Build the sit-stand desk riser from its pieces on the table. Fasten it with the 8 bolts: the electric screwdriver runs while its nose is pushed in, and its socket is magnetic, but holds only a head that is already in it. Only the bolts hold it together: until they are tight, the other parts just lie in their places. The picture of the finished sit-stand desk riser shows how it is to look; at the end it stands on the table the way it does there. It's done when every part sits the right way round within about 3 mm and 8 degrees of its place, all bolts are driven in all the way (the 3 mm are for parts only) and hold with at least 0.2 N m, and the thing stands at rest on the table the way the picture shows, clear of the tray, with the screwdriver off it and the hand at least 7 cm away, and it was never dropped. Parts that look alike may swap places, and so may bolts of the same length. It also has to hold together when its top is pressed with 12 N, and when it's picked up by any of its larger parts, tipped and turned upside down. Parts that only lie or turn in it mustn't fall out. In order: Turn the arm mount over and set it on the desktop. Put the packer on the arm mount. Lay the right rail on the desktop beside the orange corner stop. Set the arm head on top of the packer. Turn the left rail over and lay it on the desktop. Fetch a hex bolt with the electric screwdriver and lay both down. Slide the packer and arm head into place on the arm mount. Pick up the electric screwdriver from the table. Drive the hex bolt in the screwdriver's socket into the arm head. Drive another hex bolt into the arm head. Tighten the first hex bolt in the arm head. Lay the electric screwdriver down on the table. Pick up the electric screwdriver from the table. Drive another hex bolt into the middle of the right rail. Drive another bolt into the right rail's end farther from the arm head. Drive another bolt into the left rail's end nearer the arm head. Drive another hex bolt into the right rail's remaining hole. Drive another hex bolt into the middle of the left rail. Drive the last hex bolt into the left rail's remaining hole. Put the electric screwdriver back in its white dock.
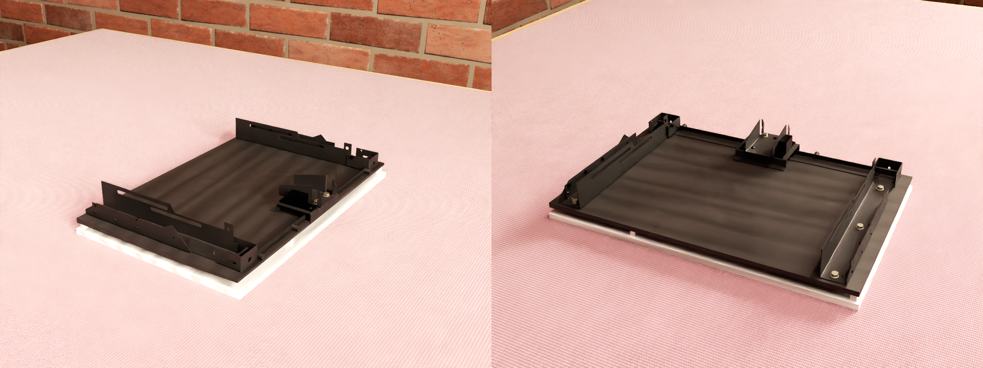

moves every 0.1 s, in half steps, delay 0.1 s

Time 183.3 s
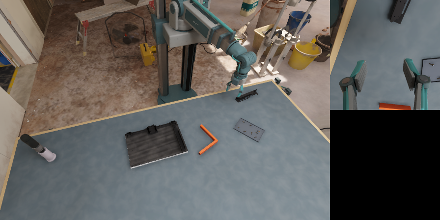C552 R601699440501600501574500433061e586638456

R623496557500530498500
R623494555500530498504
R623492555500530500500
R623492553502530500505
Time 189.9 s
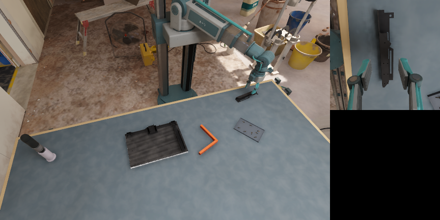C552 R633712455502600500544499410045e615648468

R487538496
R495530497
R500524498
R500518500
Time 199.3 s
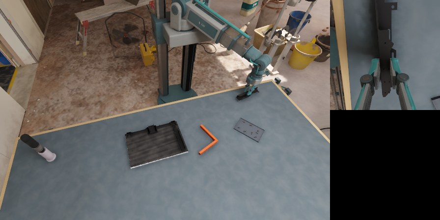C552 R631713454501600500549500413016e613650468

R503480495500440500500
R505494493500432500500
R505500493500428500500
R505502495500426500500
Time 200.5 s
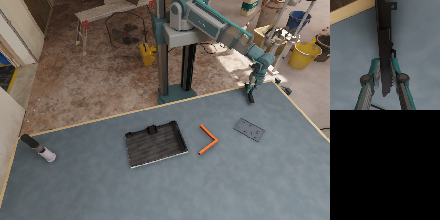C552 R629712451500600501600500504016e615648466

R503502495500426500500
R503504495500428500500
R501510496500434500500
R502526498500450500500
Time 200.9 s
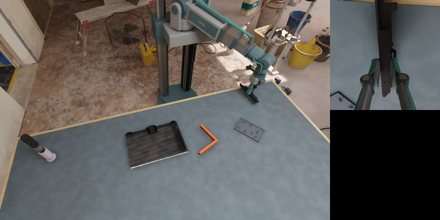C552 R629712449500600501591500543016e615649465

R500540500500468500500
R500540502
R500530500
R500518500
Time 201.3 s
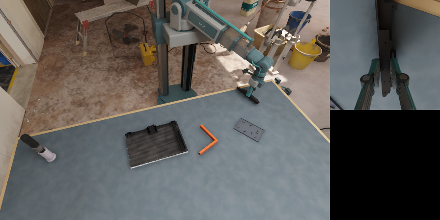C552 R629718449500600501581500558016e615653465

R500512500
hold
R500502500
hold
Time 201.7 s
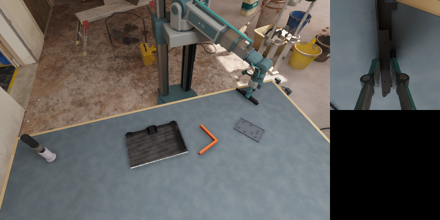C552 R629720449500600501581500558016e615655465

hold
hold
hold
hold
R500500500500500500520
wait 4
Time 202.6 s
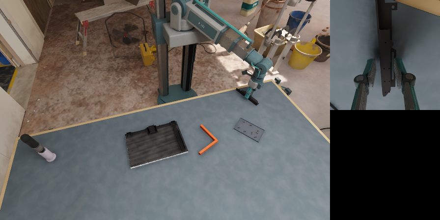C552 R629720449500600501581500558037e615655465

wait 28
R500498500
R500490500
R500480500500498500500
R500466502498494502500
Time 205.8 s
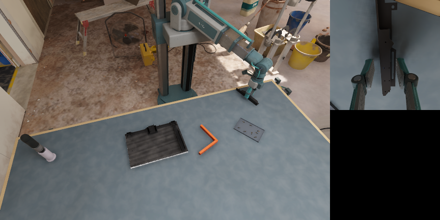C552 R629719449500600501581500558037e615655465

R502460502497484505503
R506466501494468511503
R508478499492452515497
R510490501493442519500
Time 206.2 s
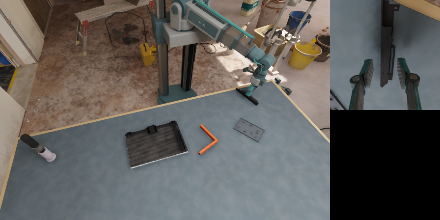C552 R629713449497600499575504566039e616650466

R510496501493436523493
R510500501494432525500
R510500501496432527500
R512502500498432529500
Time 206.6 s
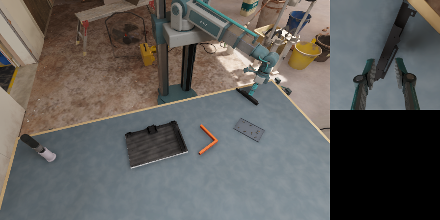C552 R631712447486599492547514587033e623650469

R512502500500432530497
R512502500500434530500
R510500501503434532500
R510500501505434534500
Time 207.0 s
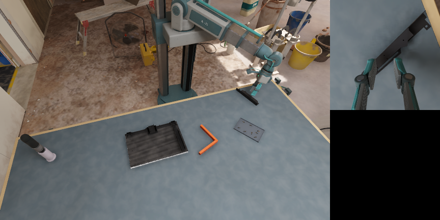C552 R633712446475595484509519598030e630652472

R512502500507436535496
R512502498509436535500
R512502498511438537500
R510502501511438537500
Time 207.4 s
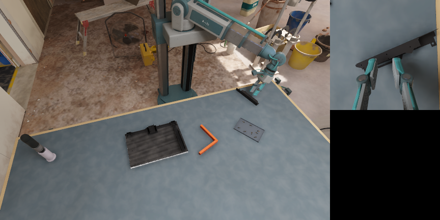C552 R635712445464590477472513595026e637654475

R510502501514440538500
R510502501516440540500
R512502500518442542496
R510500501518442542500
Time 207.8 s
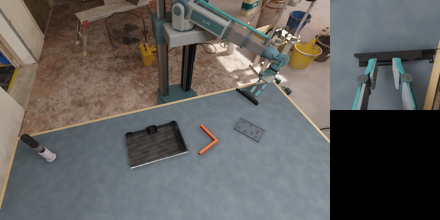C552 R638712444455584470441497581026e644657477

R512500500520444544494
R510498503522446543504
R510500503523448545500
R510500503525448545500
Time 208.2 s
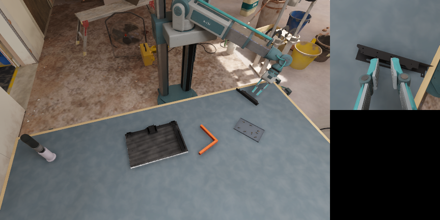C552 R641712444446576464423473558020e650661480

R510500503525450547497
R510500503527452549500
R512500502530454550500
R512500502531456550500
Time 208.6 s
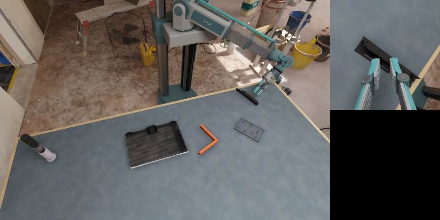C552 R644713445439567458421447531017e656666483

R512500502531456550497
R510500501533458550500
R512500500534460552500
R512500500534462554500
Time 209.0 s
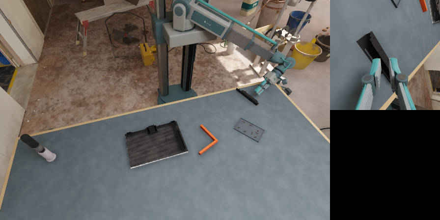C552 R646714445432557453435424502014e662671485

R510504501534466552500
R497516494528474542500
R484530488521482531503
R473536484513490518500
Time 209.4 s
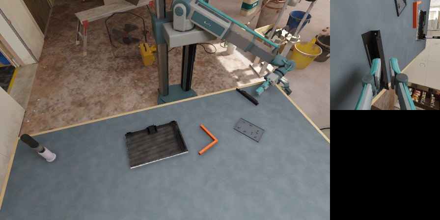C552 R647716446427547449459412478014e666677486

R471534480
R471526482503498504495
R475520483
R482512488
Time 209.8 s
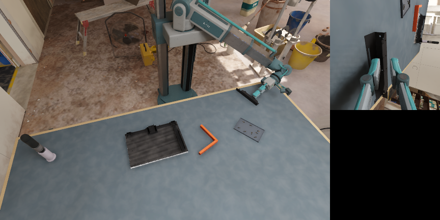C552 R642721443426544449465410473017e664683484

R489508492500500500506
R493504495
hold
hold
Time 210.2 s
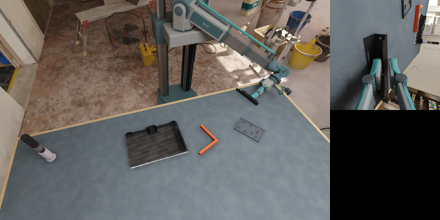C552 R641722442426544449465410473012e661685483

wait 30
R498498498
R495494495500500500496
R493492493
R491492493500500498488
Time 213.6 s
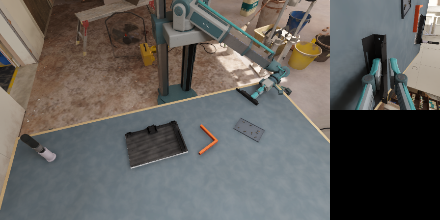C552 R640722441426544449465410473012e661685483

R491494493
R491494493
R493496493
R495496497
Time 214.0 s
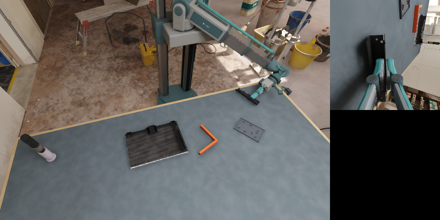C552 R639721440426545449464411473002e660683482

hold
hold
R500498500
hold
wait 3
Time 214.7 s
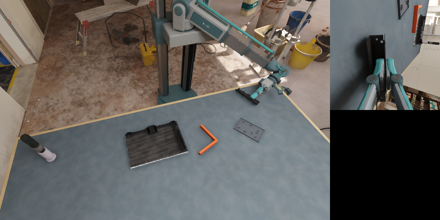C552 R638720440426545449464411473002e659683481

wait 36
R500496500
R498478500
R496456499
R487432494493504495500
R476422485484510486500
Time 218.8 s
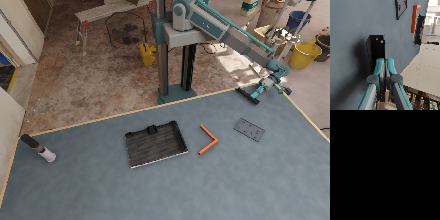C552 R638718440427545449464411473002e659681481

R460430473472520474500
R444446464462528463500
R433458457456534458500
R427462458453538456500
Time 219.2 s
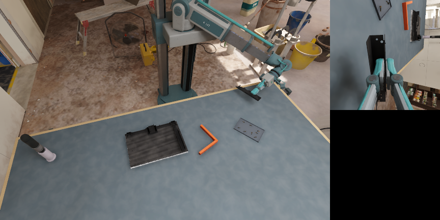C552 R633707436427547450452413487002e653670479

R425460458453540456500
R426460460453540454500
R426458460455540454500
R426460462455542456500
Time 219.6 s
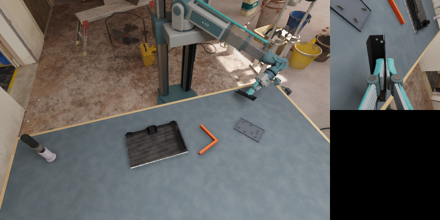C552 R621699429429552452433428520002e641661472

R428460462455542456500
R430462462456544458500
R428464462456546458500
R428466460457546458500
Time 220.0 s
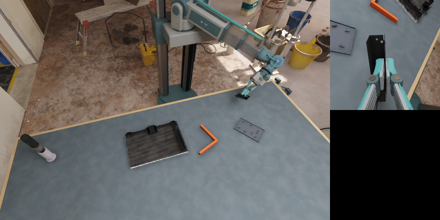C552 R609692422432558455427454550002e629653467

R425472458458548460500
R423478457458548460500
R425484456460550459500
R425490456460550459500
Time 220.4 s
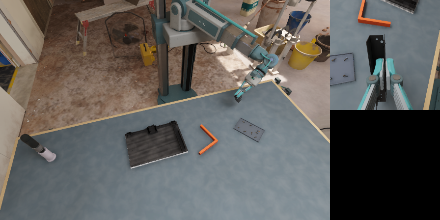C552 R596687416435563458437485576002e617646461

R425492458460550459500
R426492460460552461500
R426494460462552461500
R425498458462554461500
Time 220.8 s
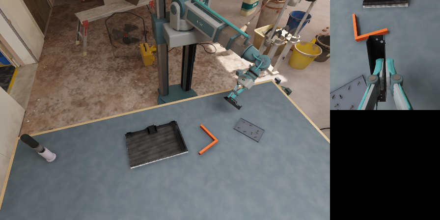C552 R583685410439569461460515590002e605643454

R427502458462554463500
R427506458464556463500
R429506460464556463500
R428504460467558464500
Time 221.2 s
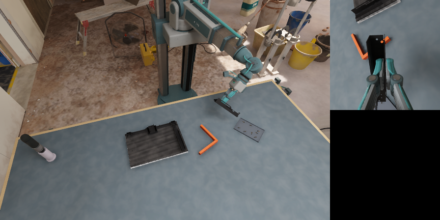C552 R571685404442574465493539592002e593640448

R428500460467558464500
R427496458467560466500
R428498460467560466500
R428500460469560466500
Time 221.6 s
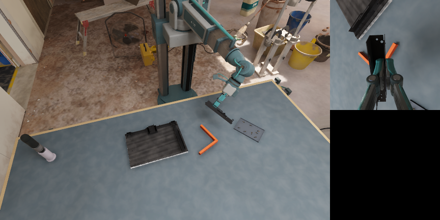C552 R559686399447579468530552580002e582639441

R428502460469560466500
R426502460471562468500
R428500460471564468500
R429500458473564468500
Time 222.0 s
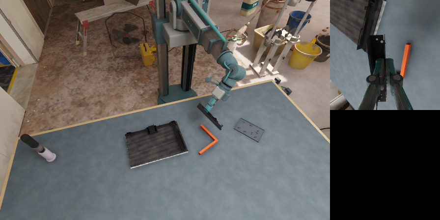C552 R547687394452583472562555555002e570637434

R429496456473564470500
R429496456474564471500
R427496458474566471500
R427498458476566471500
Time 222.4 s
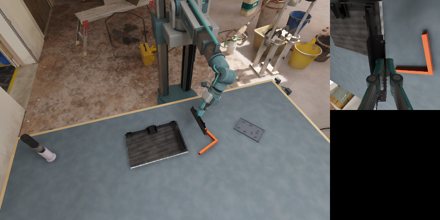C552 R537687389457587475585548521002e559635426

R427500458476566471500
R427500458478566473500
R427500458478568475500
R425500458480568475500
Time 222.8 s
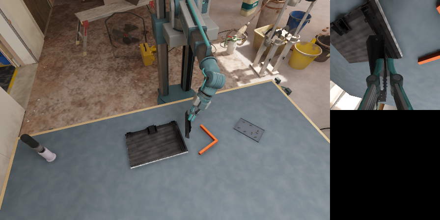C552 R526688383463590478592534483002e547634418

R423502457480570475500
R423502455482570474500
R424502452482570476500
R424500452483570478500
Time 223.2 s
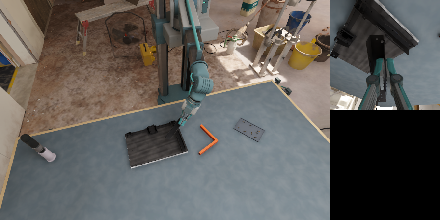C552 R516689377468593482583518447002e534633409

R425500456485570478500
R425498458485570478500
R426502460487572480500
R428506460487572480500
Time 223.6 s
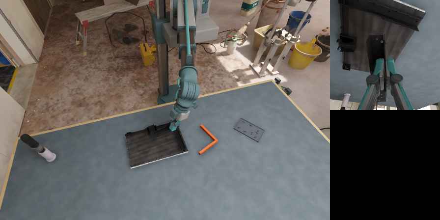C552 R506689369474595485558503418002e522632400

R428510462489572481500
R428514462489572481500
R426516464491574483500
R426520464491574483500
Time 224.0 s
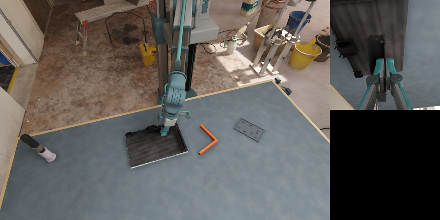C552 R496690363479597488522493403002e509632392

R426520462493574483500
R427522458493574483500
R427522456494574485500
R427524456496574486500
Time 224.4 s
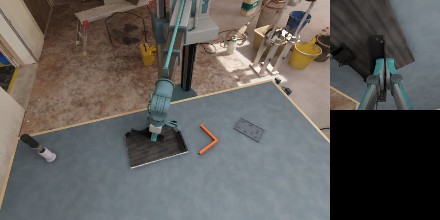C552 R485693356484598492481489403002e496634383

R427524456496574486500
R425524458498574486500
R427524458498576488500
R428524460500576488500
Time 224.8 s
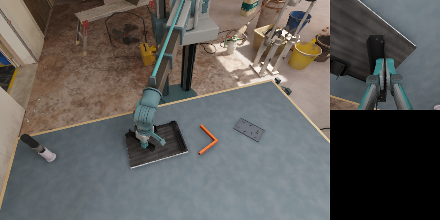C552 R474697347490599495443490419002e483637374

R429524458501576490500
R431526459503572490500
R438538464503562492500
R452548477503548493500
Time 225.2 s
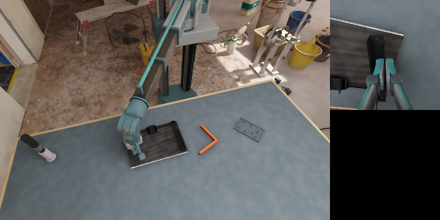C552 R463701340494600498415494448002e470640365

R468554490502530498500
R484548498
R494532503
hold
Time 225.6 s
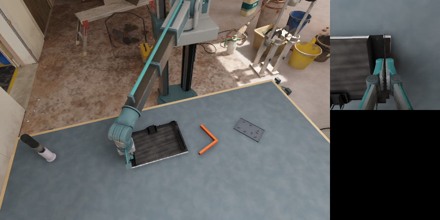C552 R456708336497600501405497467002e463647360

hold
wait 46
R498500500
R497502507
R496506513
